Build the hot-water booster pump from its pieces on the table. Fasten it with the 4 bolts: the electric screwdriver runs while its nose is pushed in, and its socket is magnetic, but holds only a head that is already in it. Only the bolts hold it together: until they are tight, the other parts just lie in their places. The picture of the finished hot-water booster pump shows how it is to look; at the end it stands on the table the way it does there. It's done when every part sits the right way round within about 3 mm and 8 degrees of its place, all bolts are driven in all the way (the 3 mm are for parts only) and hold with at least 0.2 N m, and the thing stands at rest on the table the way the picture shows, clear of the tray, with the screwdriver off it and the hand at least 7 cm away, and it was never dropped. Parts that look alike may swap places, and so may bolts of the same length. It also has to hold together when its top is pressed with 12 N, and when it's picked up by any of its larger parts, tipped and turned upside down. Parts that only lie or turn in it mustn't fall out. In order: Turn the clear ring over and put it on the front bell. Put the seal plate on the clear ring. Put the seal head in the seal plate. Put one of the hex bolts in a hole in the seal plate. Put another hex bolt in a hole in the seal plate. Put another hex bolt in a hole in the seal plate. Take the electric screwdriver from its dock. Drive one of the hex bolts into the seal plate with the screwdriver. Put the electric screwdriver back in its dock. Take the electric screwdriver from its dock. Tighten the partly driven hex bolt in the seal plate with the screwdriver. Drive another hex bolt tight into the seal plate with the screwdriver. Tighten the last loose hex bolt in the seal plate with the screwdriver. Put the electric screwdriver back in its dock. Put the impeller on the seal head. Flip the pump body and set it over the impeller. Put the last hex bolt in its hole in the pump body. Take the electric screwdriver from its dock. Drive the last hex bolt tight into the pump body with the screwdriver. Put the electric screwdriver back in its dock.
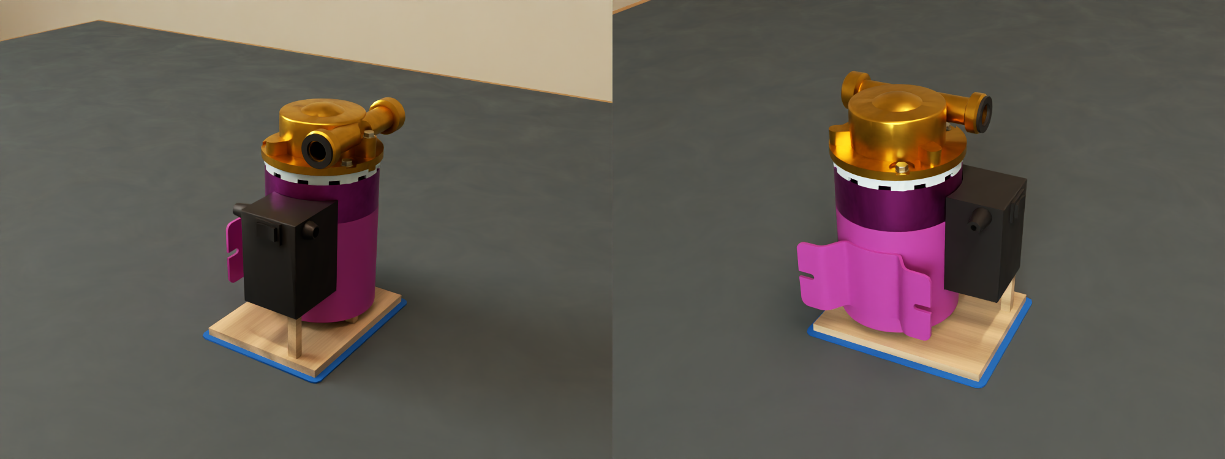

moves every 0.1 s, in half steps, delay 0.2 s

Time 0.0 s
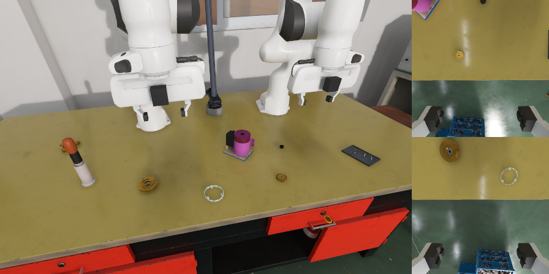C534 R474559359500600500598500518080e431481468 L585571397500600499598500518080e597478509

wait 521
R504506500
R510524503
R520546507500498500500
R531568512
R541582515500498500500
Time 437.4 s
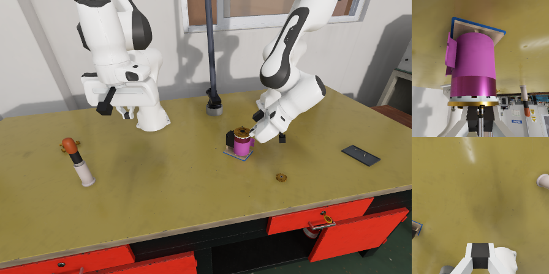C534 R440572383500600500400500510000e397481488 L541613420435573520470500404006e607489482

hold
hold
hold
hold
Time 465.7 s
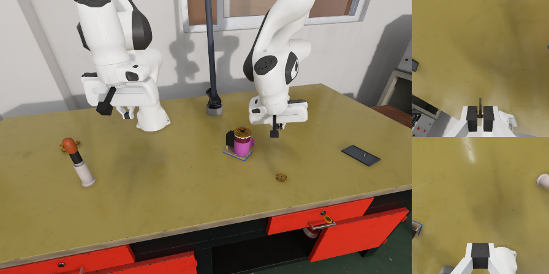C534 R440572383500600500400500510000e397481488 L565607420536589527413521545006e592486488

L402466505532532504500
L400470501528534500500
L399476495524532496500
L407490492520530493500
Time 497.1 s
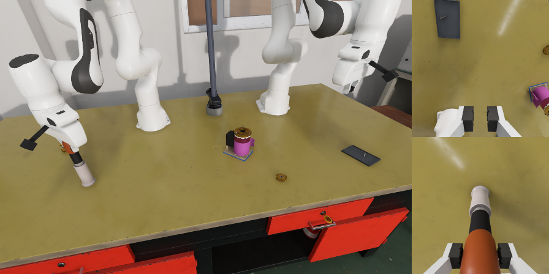C534 R382601386500600500413500550035e400481480 L622572418500600500416500446014e593477526

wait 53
R500498500
R500486500
R502468500
R502448500e477502546
R500430500
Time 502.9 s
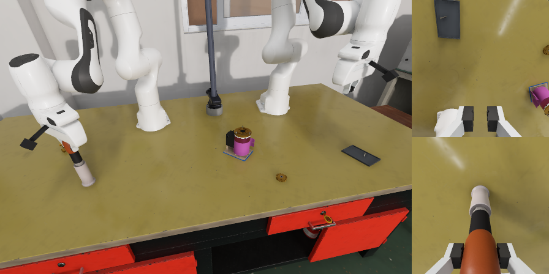C534 R382599387500600500413500550035e399481483 L622572418500600500416500446014e593477526

R500420498e470508558
R500420496
R506420494
R513426489e470514530
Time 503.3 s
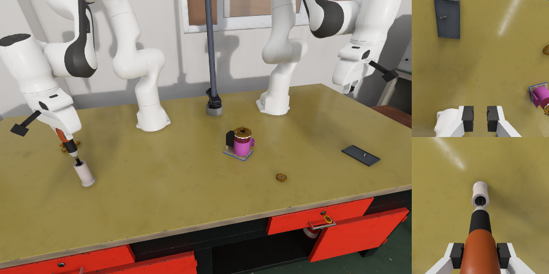C534 R383585386500600500413500549035e393482495 L622572418500600500416500446014e593477526

R540450467
R566478443
R584502432
R584516434e565482420 L500500500
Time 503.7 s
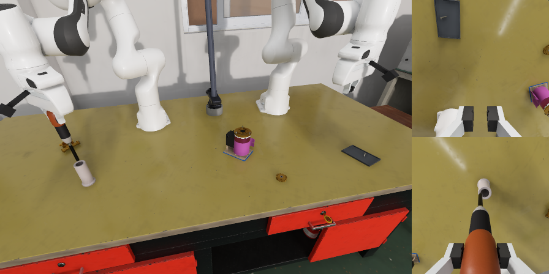C534 R388572381500600500413500550035e391483493 L622572418500600500416500446014e593477526

R584526436
R586530438500500500500
R588528442e667498425
R593524446e686514437
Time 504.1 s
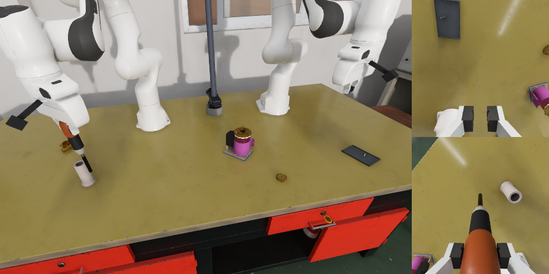C534 R406576367501600501413500550035e410479476 L622572418501600500416500446014e593477526

R593524450
R589526456
R596522463 L500500500
R598516473
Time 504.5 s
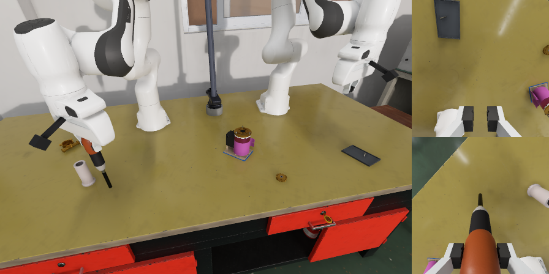C534 R426582356500600501413500550035e441484464 L622572418501600500416500446014e593477526

R602510489
R605504505 L500500500
R606498523
R605492537e500488530
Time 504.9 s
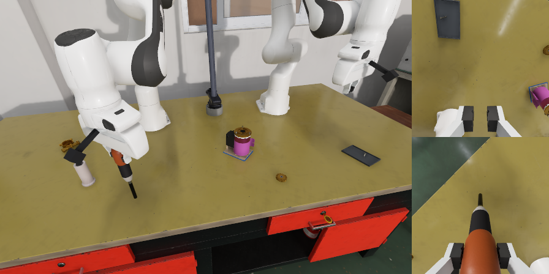C534 R448585352500600501413500550035e452488463 L622572418500600500416500446014e593477526

R599480547
R594470552500498498500
R586468560
R577472567
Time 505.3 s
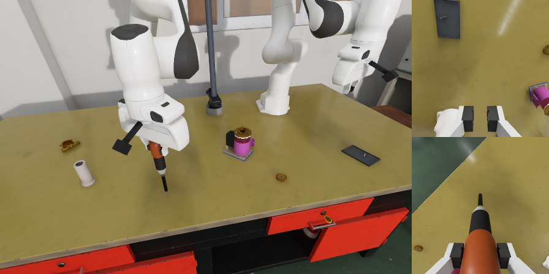C534 R470583360500600500413500550035e450485470 L622572418500600500416500446014e593477526

R573468571
R571464575
R571464577e405486492
R571464577
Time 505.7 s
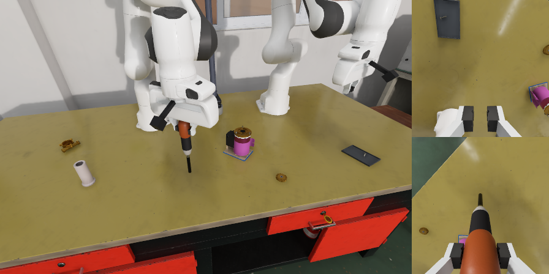C534 R487576375500600500413500550035e435480475 L622572418500600500416500446014e593477526

R571460579
R569460580 L500500500
R569464578
R567468572
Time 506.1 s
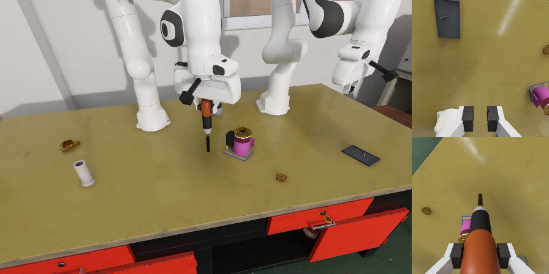C534 R502568392500600500413500550035e422479474 L622572418500600500416500446014e593477526

R567472572e511498509
R567476574
R565496574
R557516568
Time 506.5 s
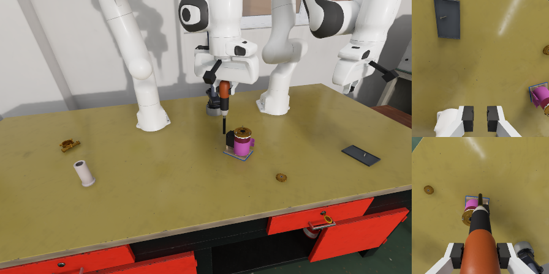C534 R517562408500600500413500550035e422478475 L622572418500600500416500446014e593477526

R535530546
R513530519
R502520504
hold
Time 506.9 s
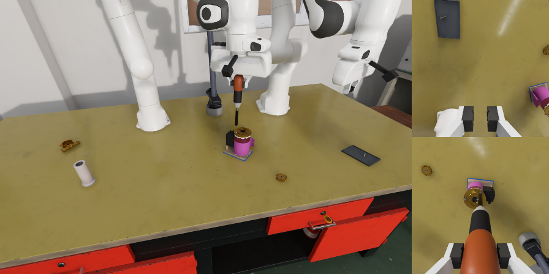C534 R527566420500600500413500549035e427478477 L622572418500600500416500446014e593477526

hold
hold
hold
hold
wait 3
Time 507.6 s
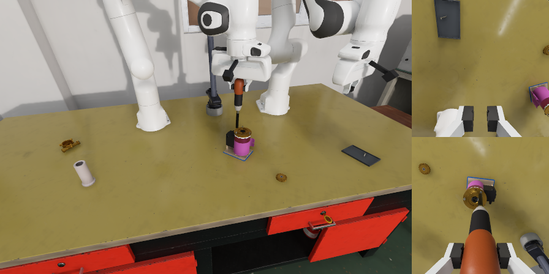C534 R527567421500600501413500549035e428478477 L622572418500600500416500446014e593477526

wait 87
R500504500
R500516502
R500526504500500502500
R502520504e510502497
R502508502
hold
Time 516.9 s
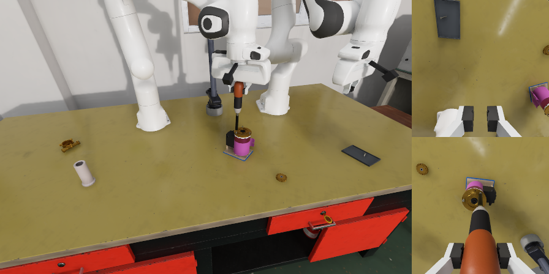C534 R527572421499600501413499549035e430479477 L622572418500600500416500446014e593477526

hold
hold
hold
hold
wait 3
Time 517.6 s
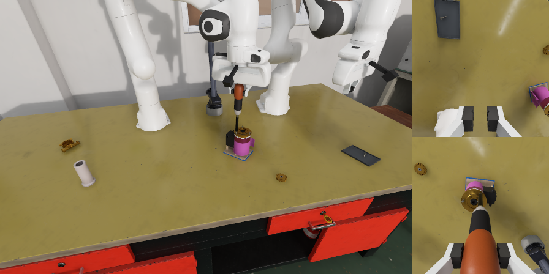C534 R527572421500600501413499549035e430479477 L622572418500600500416500446014e593477526

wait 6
R498498498
R498500498500500498500e489502487
R498500498
hold
hold
hold
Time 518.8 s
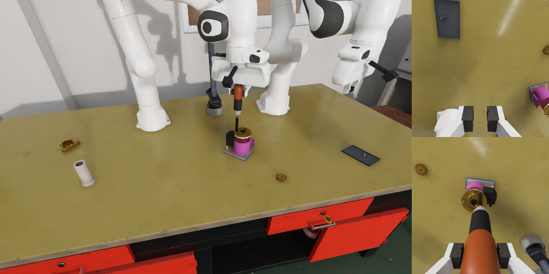C534 R527572421501600501413500549035e428479475 L622572418500600500416500446014e593477526

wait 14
R500504500
R500512500
R500518500
R498522500
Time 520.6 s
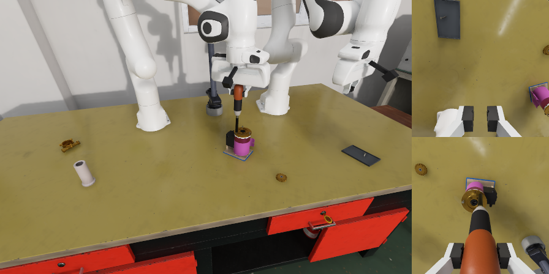C534 R527573421501600501413500549035e429479475 L622572418500600500416500446014e593477526

R498518502
R498516504
R500514502
R498512500
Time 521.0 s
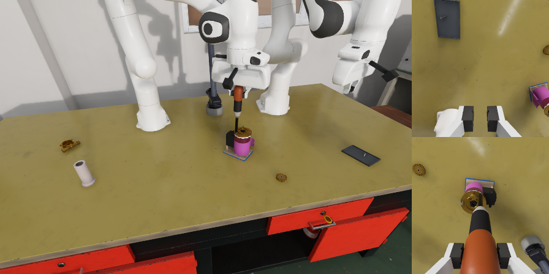C534 R527574421500600502413499549035e430479476 L622572418500600500416500446014e593477526

hold
R500508502
hold
R500510500
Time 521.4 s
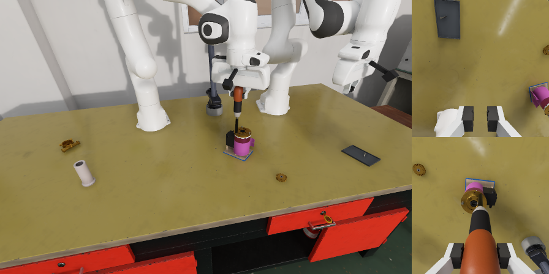C534 R527574421500600501413499549035e430479476 L622572418500600500416500446014e593477526

R500510500
hold
R500512502
hold
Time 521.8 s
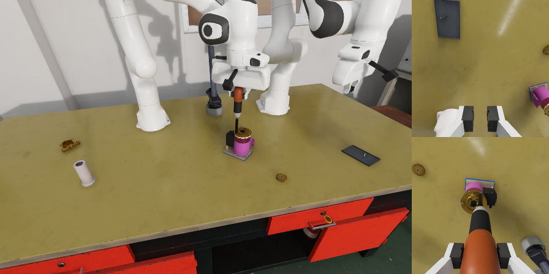C534 R527575421500600501413499549035e431479476 L622572418500600500416500446014e593477526

hold
hold
hold
hold
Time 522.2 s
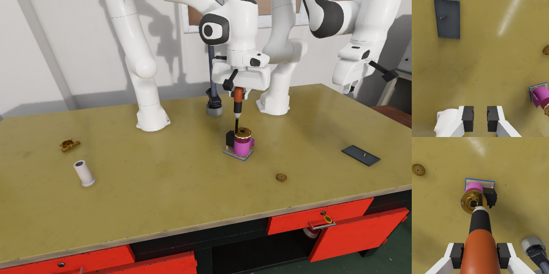C534 R527575421500600501413499549035e431479476 L622572418500600500416500446014e593477526

hold
hold
R498512500
hold
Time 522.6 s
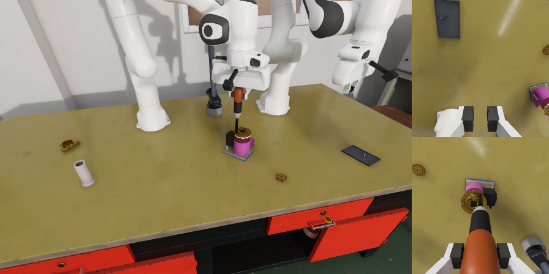C534 R527575421500600501413499549035e431479476 L622572418500600500416500446014e593477526

hold
hold
hold
hold
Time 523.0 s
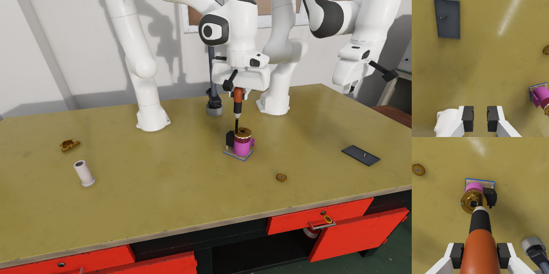C534 R527575421500600501413499549035e431479476 L622572418500600500416500446014e593477526

hold
R500512502
hold
hold
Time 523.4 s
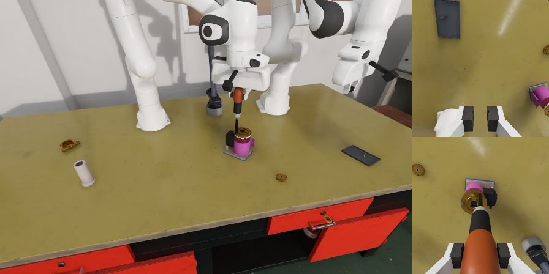C534 R527575421500600501413499549035e431479476 L622572418500600500416500446014e593477526

hold
hold
hold
hold
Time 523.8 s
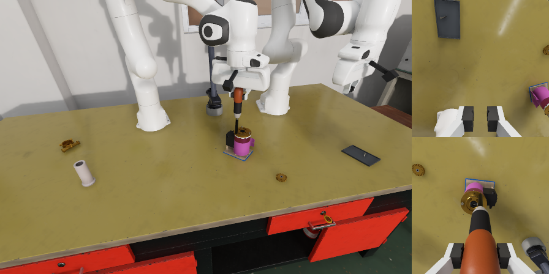C534 R527575421500600501413499549035e431479476 L622572418500600500416500446014e593477526

Re398558326
hold
R498530496
R503522508
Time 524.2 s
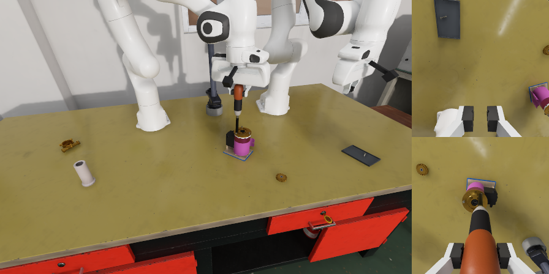C534 R527574420501600500414501550035e419484459 L622572418501600500416500446014e593477526

R500506502502500500500
R500500496
L500498500
hold
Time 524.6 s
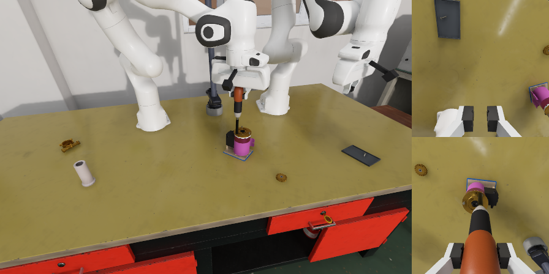C534 R527574420501600501414501550035e419485457 L622572418500600500416500446014e593477526

hold
hold
hold
hold
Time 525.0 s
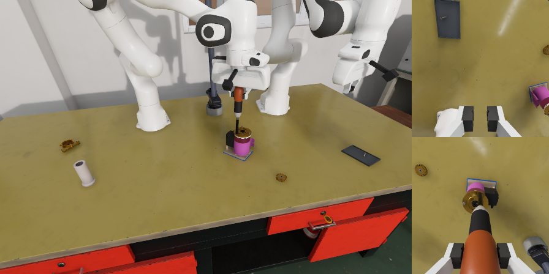C534 R527574420501600501414501550035e419485457 L622572418500600500416500446014e593477526

hold
hold
hold
hold
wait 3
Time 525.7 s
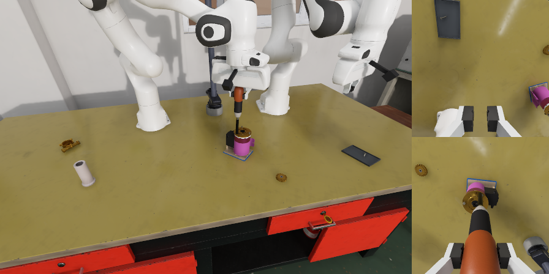C534 R527574420501600501414501550035e419485457 L622572418500600500416500446014e593477526

hold
hold
hold
hold
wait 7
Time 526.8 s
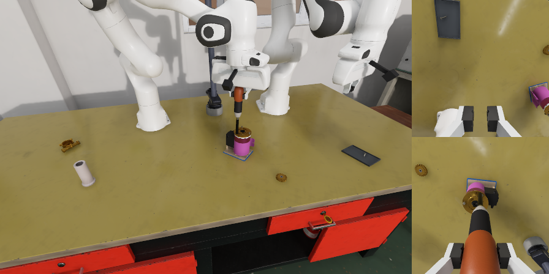C534 R527574420501600501414501550035e419485457 L622572418500600500416500446014e593477526

hold
hold
hold
hold
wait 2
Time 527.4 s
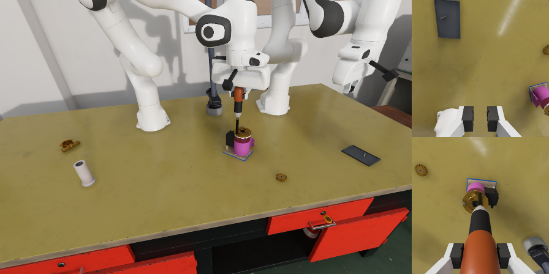C534 R527574420501600501414501550035e419485457 L622572418500600500416500446014e593477526

hold
hold
hold
hold
hold
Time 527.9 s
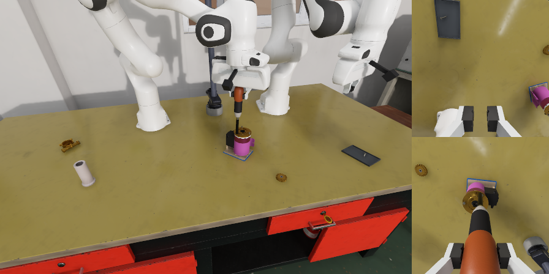C534 R527574420501600501414501550035e419485457 L622572418500600500416500446014e593477526

hold
hold
hold
hold
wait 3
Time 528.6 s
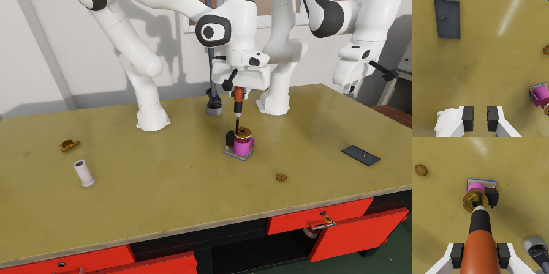C534 R527574420501600501414501550035e419485457 L622572418500600500416500446014e593477526

hold
hold
hold
hold
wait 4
